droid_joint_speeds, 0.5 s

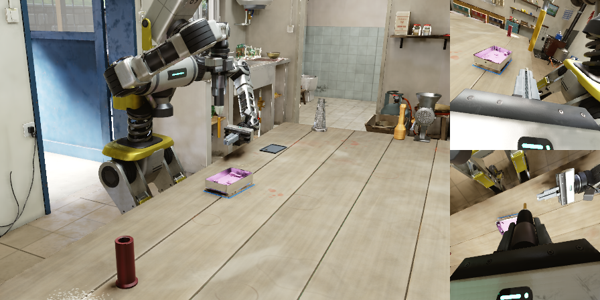R joints 117 -1 -81 106 -62 89 -62, 233 83 303, -1 1 -100, 14 99 1, 36. L joints 63 80 -117 118 1 50 -141, 234 149 101, -2 -99 -10, -100 1 7, 2. Torso joints 374. Base. Camera 967 -1302 553, -44 85 -29, 89 46 1

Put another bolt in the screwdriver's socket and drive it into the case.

[0.02, 0.00, 0.02, -0.02, 0.02, 0.02, -0.01, 0.76, -0.10, -0.31, -0.02, 0.08, 0.32, -0.29, -0.44, 0.96, -0.012, 0.000, 0.000, 0.000]
